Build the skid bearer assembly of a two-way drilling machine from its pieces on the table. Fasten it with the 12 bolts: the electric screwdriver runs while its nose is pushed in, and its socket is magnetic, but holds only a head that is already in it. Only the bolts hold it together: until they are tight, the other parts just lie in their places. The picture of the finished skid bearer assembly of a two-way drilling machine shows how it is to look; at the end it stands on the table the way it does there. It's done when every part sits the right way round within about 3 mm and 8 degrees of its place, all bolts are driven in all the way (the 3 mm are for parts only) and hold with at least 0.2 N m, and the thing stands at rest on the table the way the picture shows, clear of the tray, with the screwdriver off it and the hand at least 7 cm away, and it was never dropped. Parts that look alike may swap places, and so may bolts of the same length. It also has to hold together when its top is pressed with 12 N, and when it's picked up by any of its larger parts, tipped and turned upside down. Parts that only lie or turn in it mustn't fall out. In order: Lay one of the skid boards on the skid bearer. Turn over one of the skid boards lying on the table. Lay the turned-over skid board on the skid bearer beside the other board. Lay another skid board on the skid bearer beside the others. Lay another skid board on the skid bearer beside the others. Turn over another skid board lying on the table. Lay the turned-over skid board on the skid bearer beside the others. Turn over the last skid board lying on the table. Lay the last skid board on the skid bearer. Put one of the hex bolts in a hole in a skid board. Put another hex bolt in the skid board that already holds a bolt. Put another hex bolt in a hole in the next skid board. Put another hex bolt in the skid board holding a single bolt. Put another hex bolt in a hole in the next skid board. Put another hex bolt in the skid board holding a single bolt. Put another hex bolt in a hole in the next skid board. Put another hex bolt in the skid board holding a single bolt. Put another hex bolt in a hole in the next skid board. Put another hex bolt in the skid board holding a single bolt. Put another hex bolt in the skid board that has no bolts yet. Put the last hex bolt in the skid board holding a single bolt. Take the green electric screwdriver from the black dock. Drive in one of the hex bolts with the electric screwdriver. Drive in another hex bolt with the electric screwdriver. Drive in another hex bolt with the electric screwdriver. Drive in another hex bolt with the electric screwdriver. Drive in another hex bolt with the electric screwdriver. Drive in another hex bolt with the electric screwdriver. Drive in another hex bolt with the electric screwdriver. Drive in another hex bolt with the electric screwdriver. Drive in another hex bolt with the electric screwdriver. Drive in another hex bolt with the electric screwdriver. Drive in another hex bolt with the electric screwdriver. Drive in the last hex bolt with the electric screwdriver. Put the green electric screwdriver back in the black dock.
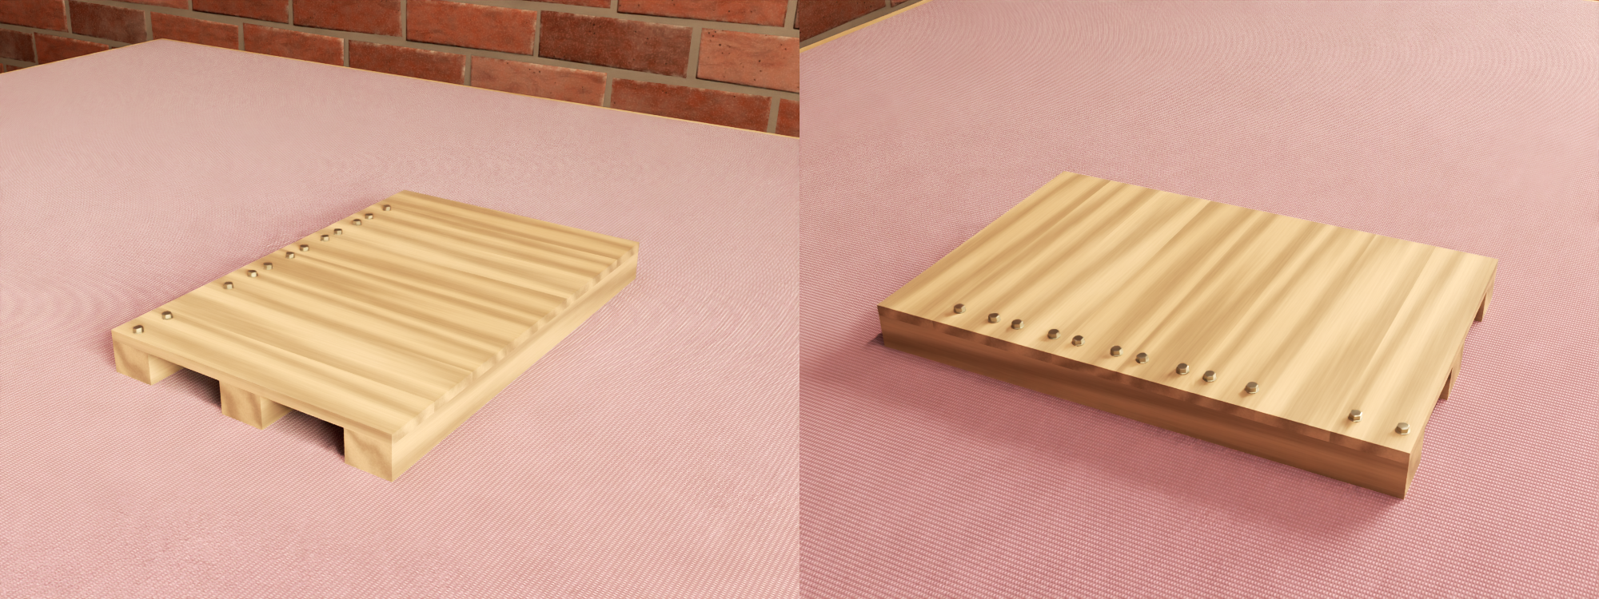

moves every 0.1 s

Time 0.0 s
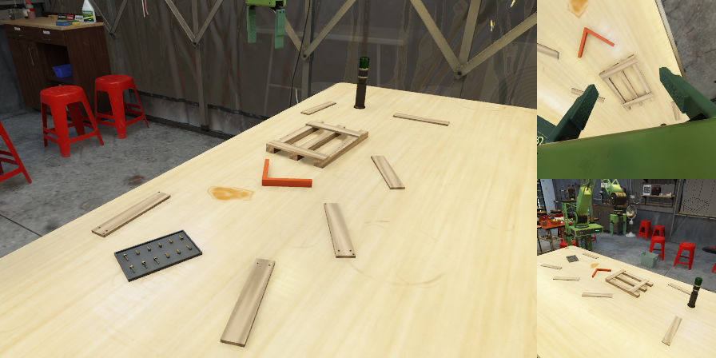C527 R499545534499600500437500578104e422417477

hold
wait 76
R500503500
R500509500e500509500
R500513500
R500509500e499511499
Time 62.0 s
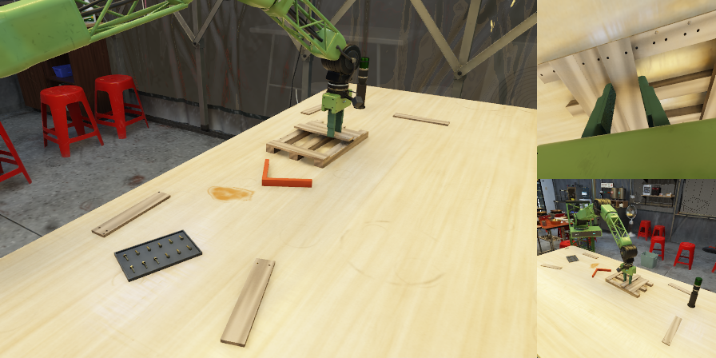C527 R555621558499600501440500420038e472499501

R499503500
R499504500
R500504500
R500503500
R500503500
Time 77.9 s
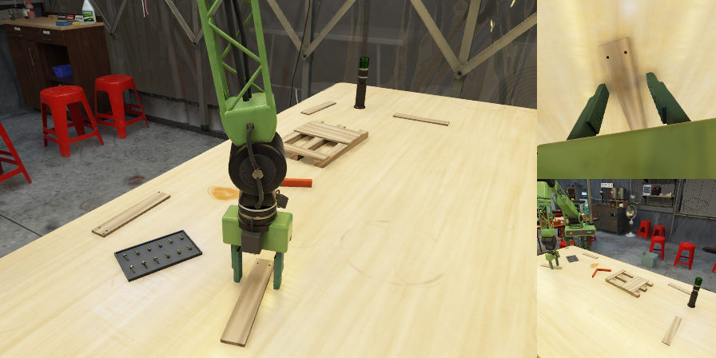C527 R495629394499600500597501476063e467453392

R500503500
R500500500
hold
hold
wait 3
R500500500500500500460
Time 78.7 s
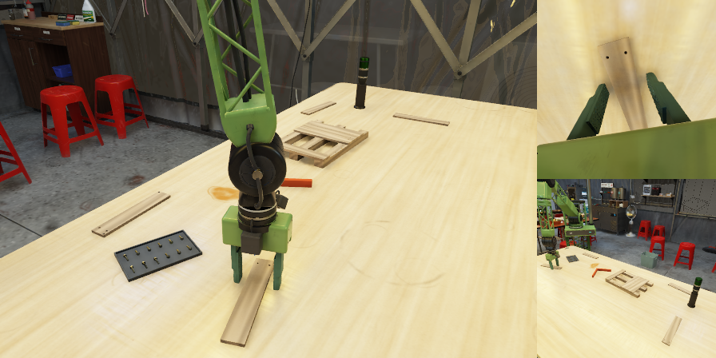C527 R495629394499600500597501476063e467453392

R500500500500500500460
R500500500500500500460
R500500500500500500460
R500500500500500500490
R500500500500500500490
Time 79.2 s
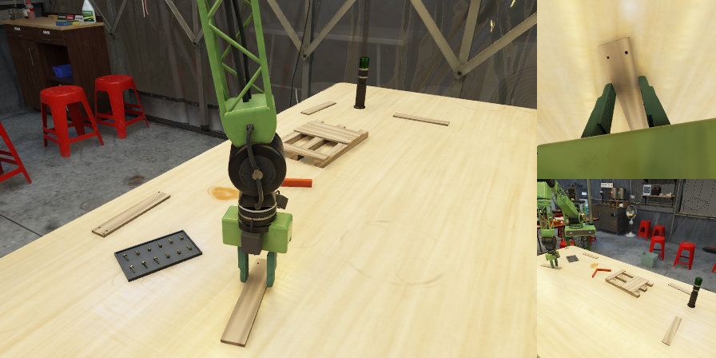C527 R495629394499600500597501476038e467453392

R500500500500500500490
hold
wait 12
R500491501
R501479503
R504475512500491501500
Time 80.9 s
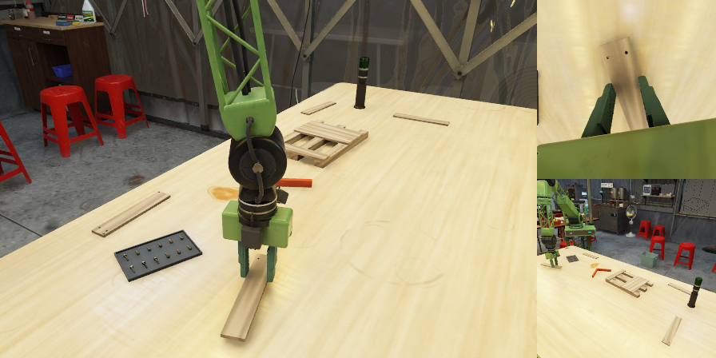C527 R495625394499600500597501476038e465450393

R507481523500479501500
R510487533500472501500
R511488536500470501500
R512490537500469501500
R513491537500469501500
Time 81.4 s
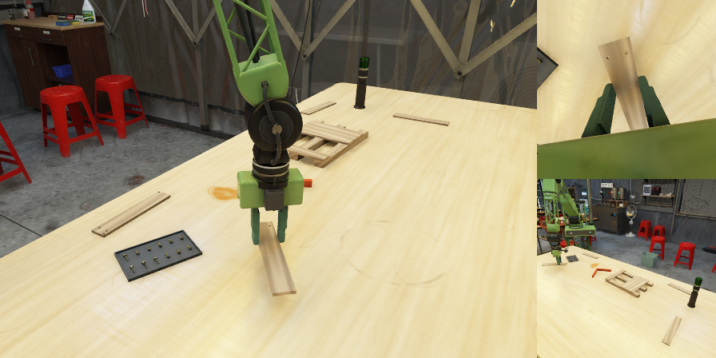C527 R501617410497600499597503524038e460446405

R512492538501469501500
R512493538501469501500
R512494537501469501500
R512496537501470501500
R512498538501470501500
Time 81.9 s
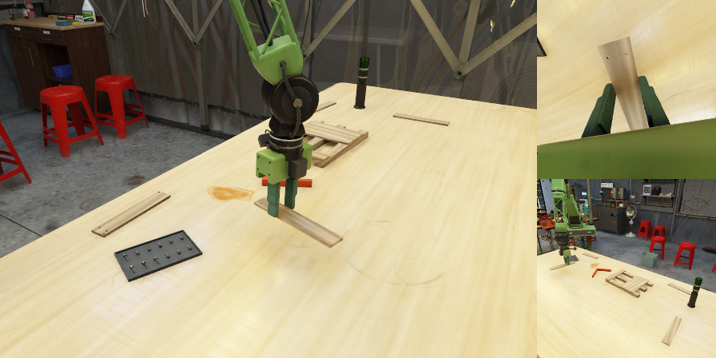C527 R507613430496600499568504573038e459447419

R512500538501469502500
R512500539501469502500
R512500538501469501500
R512500538501469501500
R512501538501469501500
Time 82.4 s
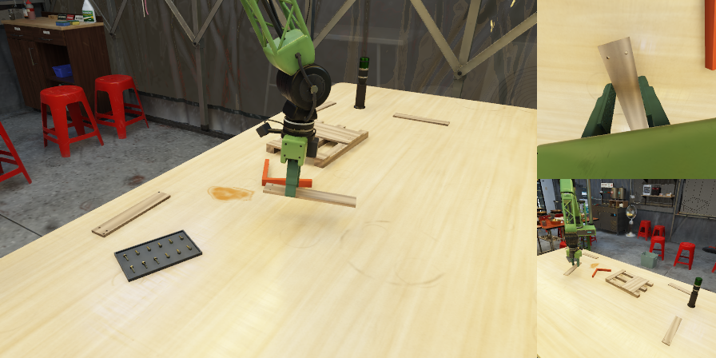C527 R514613450494600498516503599038e459452433

R513500538502469502500
R512499539502470501500
R513500539502470501500
R513501540502469501500
R513500540502469501500
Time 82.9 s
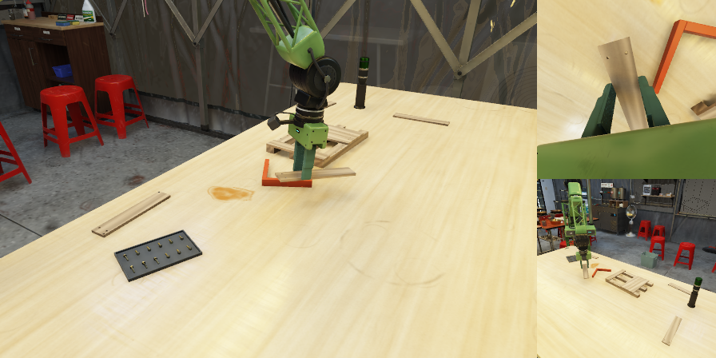C527 R522613471492600497459500591038e459460445

R513500540502469501500
R513500540502469501500
R513499540502469501500
R513500540502470500500
R513500540503470500500
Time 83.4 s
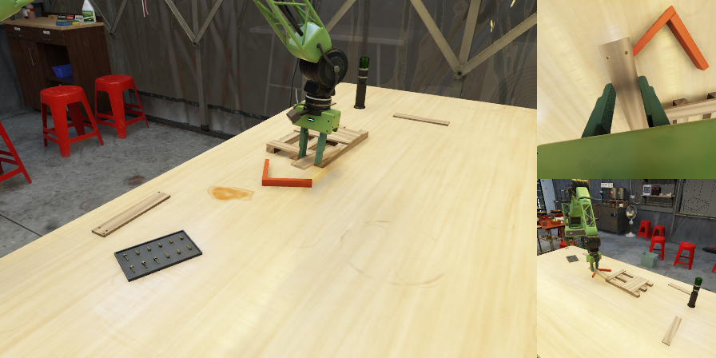C527 R529613493492600496416495554038e459469458

R513500540503469501500
R513500541503469500500
R513501541502469500500
R513501541502469500500
R514502541503469500500
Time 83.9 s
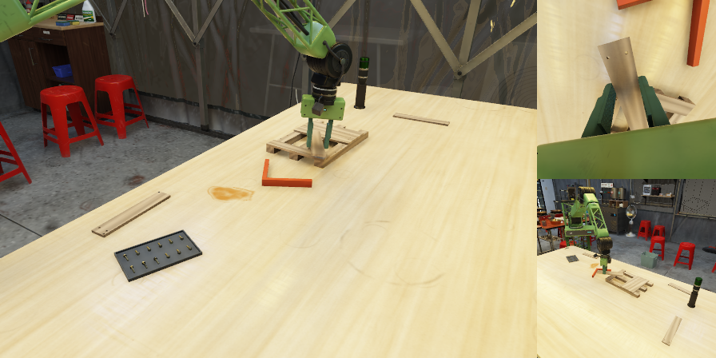C527 R537613515493600496400493498038e460482469

R514501540503470499500
R514501541503470498500
R514501542503469498500
R514501542503469498500
R514501542503470498500
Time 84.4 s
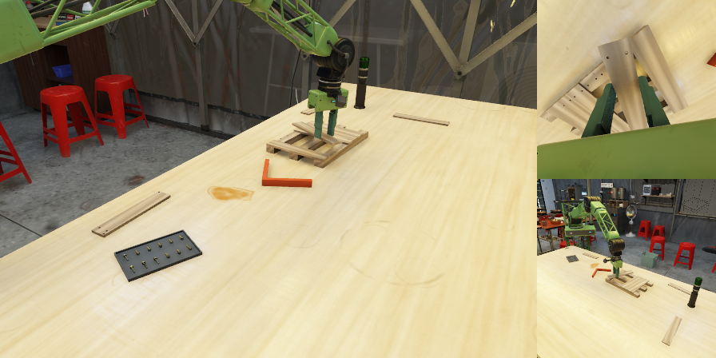C527 R544614537496600498417496444038e460498480

R513505537503473497500
R511510529502478497500
R507514518501487498500
R503516507501495499500
R501512501
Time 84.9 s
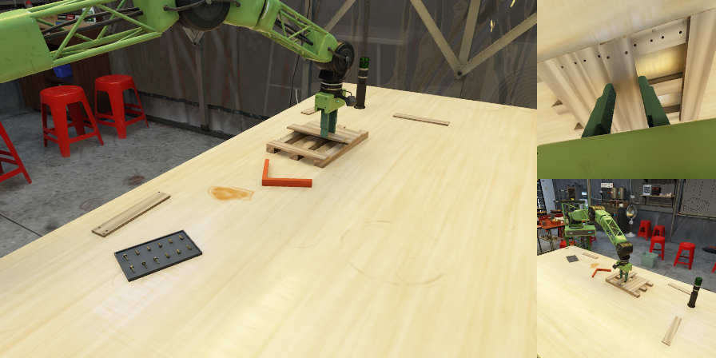C527 R549619551499600500440500420038e461514487

R500504499
hold
hold
hold
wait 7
R500502500500500501500
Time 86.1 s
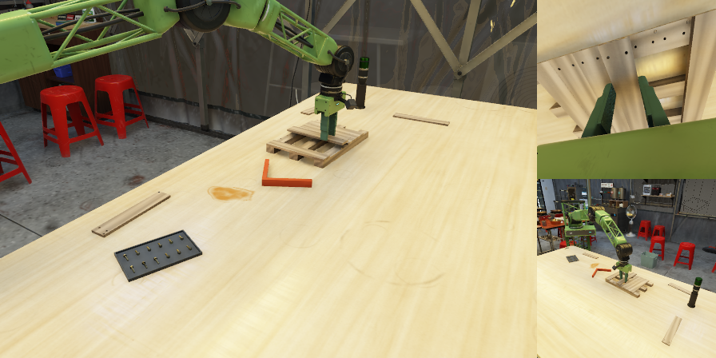C527 R549620550500600501440500420038e461514487

R500504500
R500506500
R500504500
R500503500
R500503500
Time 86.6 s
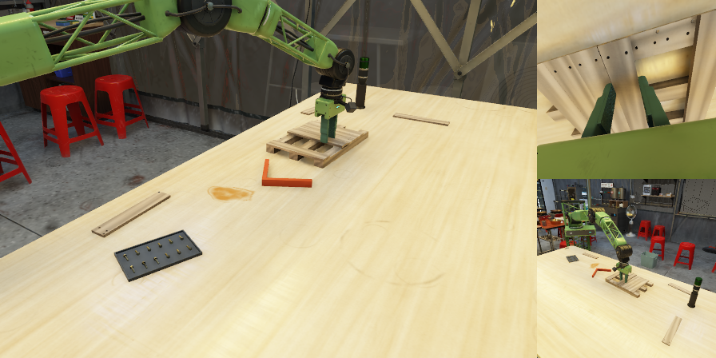C527 R549623550499600501440500420038e461516487

R500503500
R500503500
R500500500
hold
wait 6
R501500501
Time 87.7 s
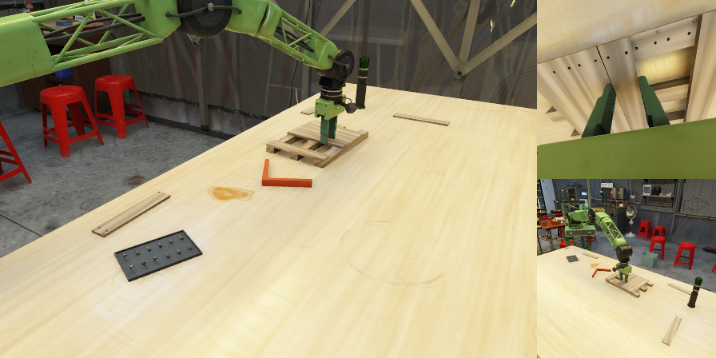C527 R549623550499600501440500420038e461517487

hold
R502500501
R501500501
hold
hold
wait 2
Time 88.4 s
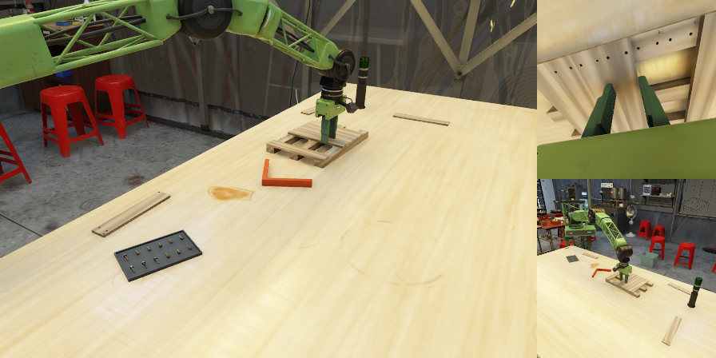C527 R549623551499600501440500420038e461518487

R501500501500500500515
R501500501500500500508
R500500500
hold
hold
